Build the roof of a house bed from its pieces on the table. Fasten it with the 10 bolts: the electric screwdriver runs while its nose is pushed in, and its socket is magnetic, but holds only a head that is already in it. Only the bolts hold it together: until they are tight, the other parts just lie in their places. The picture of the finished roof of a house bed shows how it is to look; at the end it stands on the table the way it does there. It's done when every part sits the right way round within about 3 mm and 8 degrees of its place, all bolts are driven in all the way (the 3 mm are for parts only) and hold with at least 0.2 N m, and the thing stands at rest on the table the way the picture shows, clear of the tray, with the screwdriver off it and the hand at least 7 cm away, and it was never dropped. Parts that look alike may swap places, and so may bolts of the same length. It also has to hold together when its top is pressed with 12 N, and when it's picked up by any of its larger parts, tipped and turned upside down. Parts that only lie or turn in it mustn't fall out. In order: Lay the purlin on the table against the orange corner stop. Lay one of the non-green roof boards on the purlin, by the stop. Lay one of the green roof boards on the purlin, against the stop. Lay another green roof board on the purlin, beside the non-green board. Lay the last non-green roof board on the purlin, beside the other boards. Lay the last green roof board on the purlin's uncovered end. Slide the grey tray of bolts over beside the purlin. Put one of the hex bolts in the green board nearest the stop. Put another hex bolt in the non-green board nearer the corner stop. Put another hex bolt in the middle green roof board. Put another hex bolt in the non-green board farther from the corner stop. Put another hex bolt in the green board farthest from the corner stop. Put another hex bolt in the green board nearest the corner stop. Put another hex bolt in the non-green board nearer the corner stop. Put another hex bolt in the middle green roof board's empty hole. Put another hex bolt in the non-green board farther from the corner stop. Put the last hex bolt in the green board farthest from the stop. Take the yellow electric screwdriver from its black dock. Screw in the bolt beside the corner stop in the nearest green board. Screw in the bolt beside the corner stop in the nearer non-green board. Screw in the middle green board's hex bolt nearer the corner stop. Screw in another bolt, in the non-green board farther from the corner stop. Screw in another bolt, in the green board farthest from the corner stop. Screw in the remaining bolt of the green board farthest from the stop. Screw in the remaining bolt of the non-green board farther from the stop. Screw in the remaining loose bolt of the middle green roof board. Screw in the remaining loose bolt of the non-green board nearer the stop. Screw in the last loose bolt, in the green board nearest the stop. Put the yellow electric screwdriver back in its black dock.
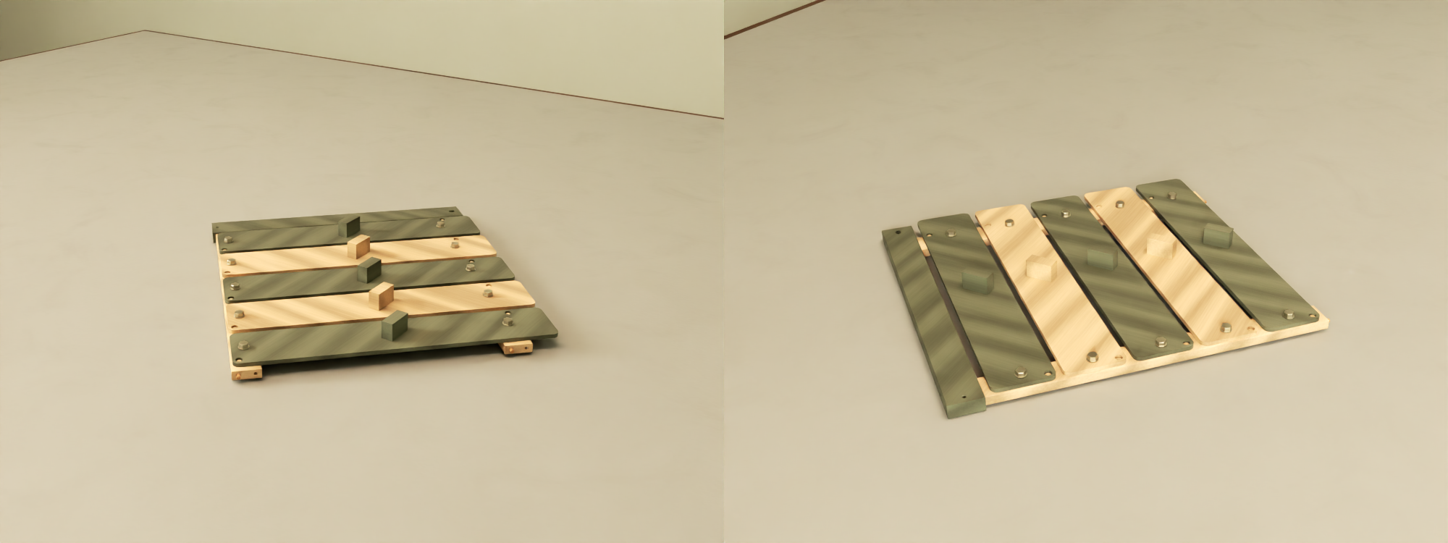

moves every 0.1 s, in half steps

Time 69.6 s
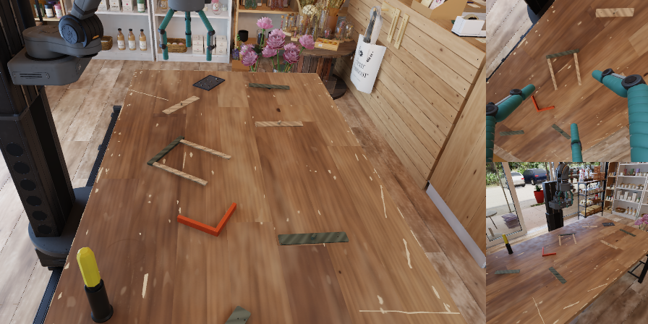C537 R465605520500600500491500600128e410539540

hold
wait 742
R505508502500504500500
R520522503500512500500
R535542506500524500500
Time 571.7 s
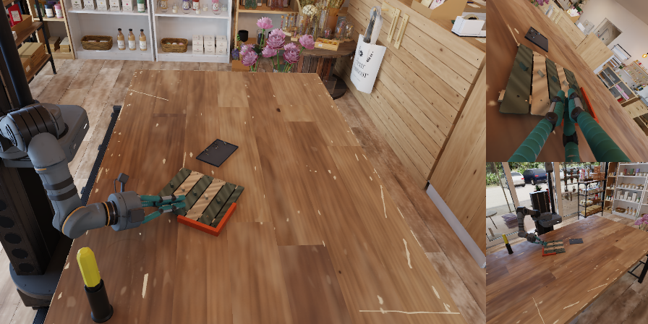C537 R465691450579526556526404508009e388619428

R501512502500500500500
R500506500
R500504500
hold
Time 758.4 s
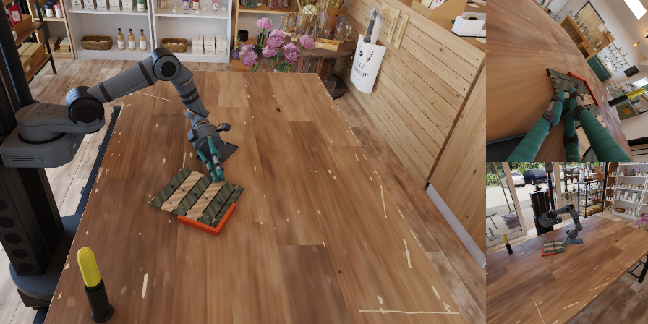C537 R492694487533526409512404477015e443623543

R502500499
hold
hold
hold
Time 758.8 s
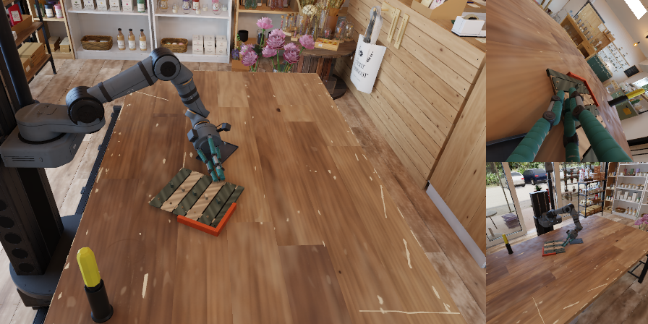C537 R492694487533526409512404476015e443623542

hold
hold
hold
hold
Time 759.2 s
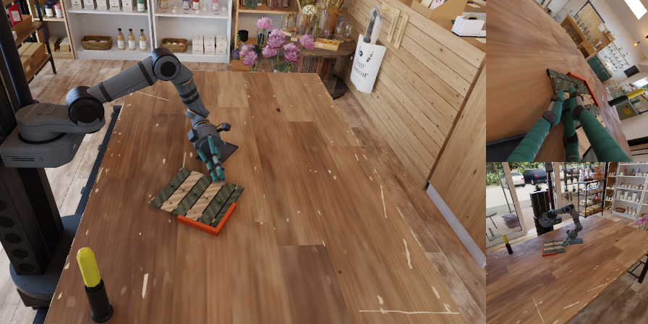C537 R492694487533526409512404476015e443623542

hold
hold
hold
hold
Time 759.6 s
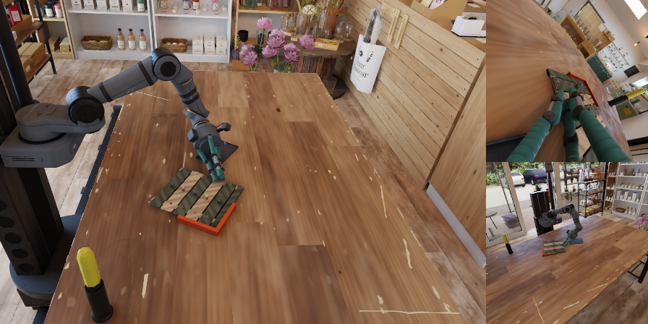C537 R492694487533526409512404476015e443623542

hold
hold
hold
hold
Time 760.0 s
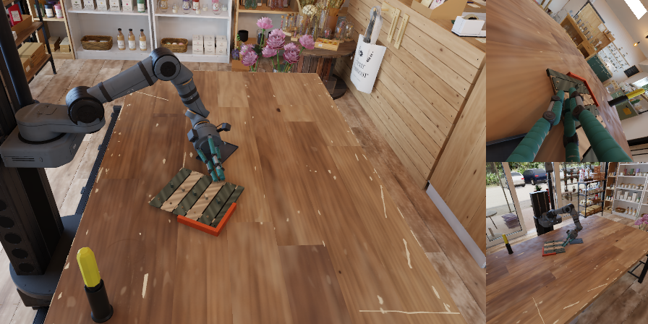C537 R492694487533526409512404476015e443623542

hold
hold
hold
hold
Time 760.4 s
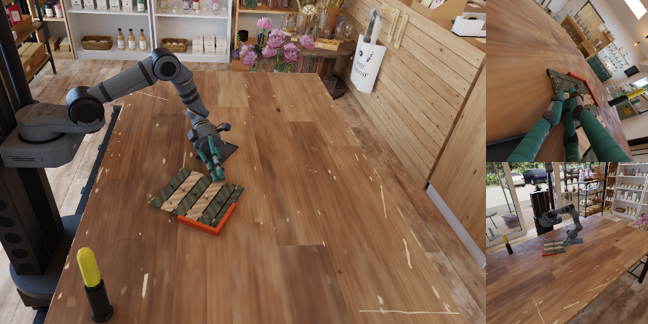C537 R492694487533526409512404476015e443623542

hold
hold
hold
hold
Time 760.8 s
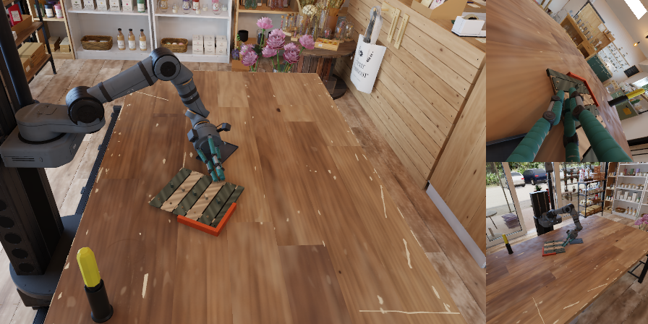C537 R492694487533526409512404476015e443623542

hold
hold
hold
hold
hold
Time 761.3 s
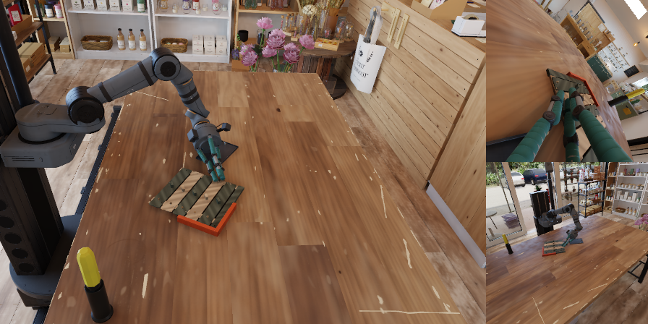C537 R492694487533526409512404476015e443623542

hold
hold
hold
hold
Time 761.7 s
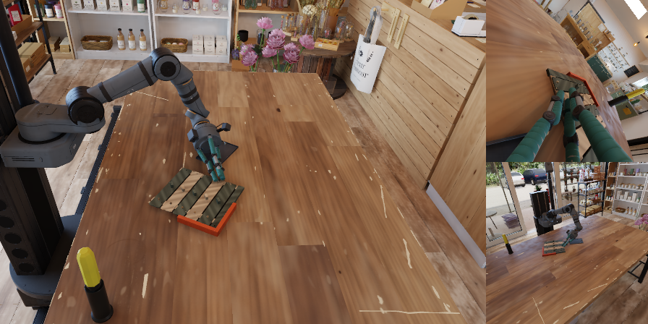C537 R492694487533526409512404476015e443623542

hold
hold
hold
hold
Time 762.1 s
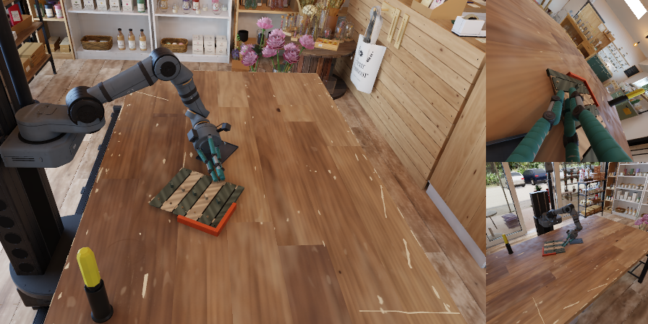C537 R492694487533526409512404476015e443623542

hold
hold
hold
hold
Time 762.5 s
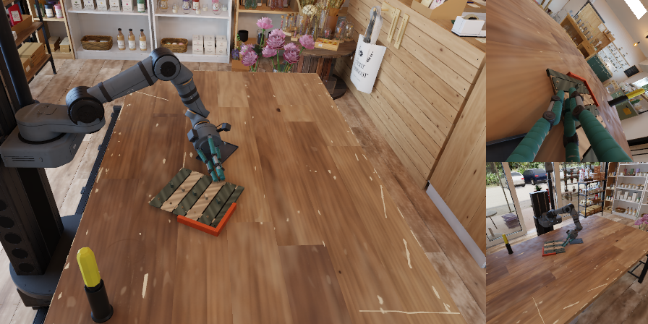C537 R492694487533526409512404476015e443623542

hold
hold
hold
hold
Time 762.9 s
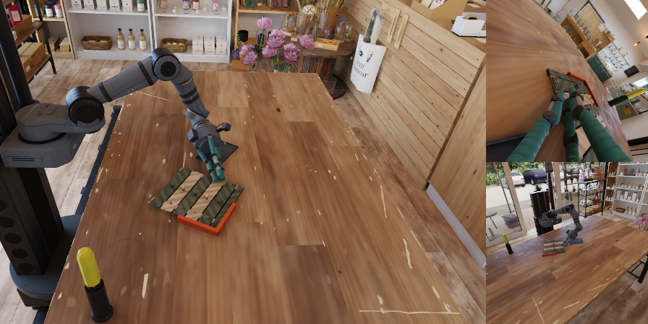C537 R492694487533526409512404476015e443623542

hold
hold
hold
R500494500
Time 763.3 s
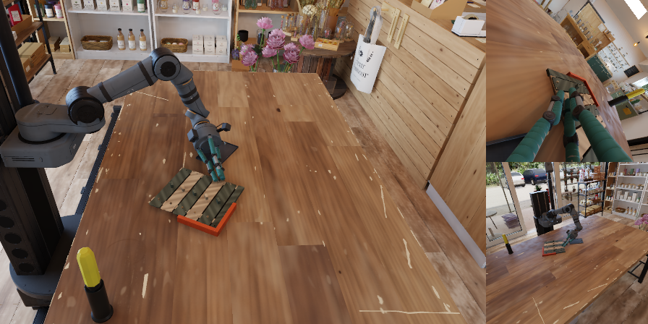C537 R492694487533526409512404476015e443623542

R500482500
R499468503504500498506
R500456512511502496500
R497458524523506492500
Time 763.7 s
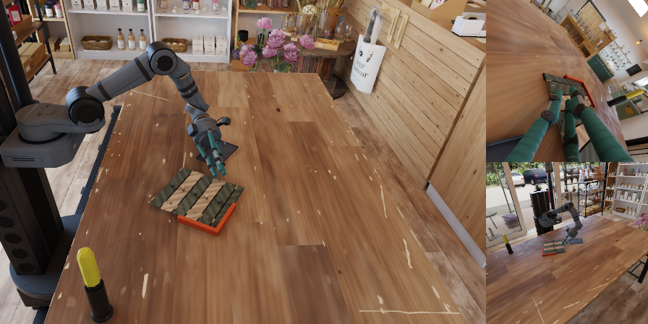C537 R492688488533530410511404472022e439616541

R496476539535510485500
R495494549544514480500
R495500553548516480500
R495502553549518482500
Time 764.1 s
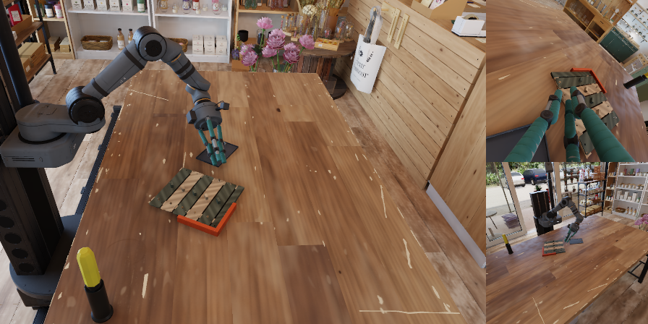C537 R491685499530552420495417444021e432604539

R496504555550522484500
R496504555550524486500
R496504555551524488500
R495504553550526491500
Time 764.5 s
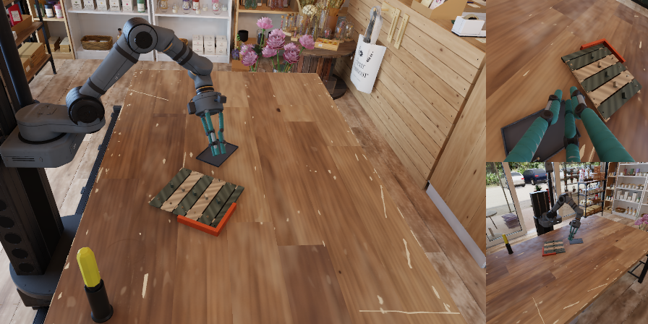C537 R490685511525576440475445420021e426597535

R496504555548530492500
R498506558547532495500
R494504556546532497500
R491502555546532500500
